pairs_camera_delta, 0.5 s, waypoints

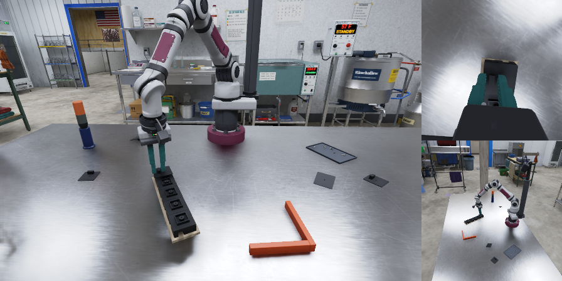R -157 82 633, -5 85 52, 92 -17 36, 16. Camera 1137, -1 -92 -40

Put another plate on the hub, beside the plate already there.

position x=-51 y=-32 z=-4 rotation rx=-1.5 ry=+4.6 rz=+1.2 grip=+14
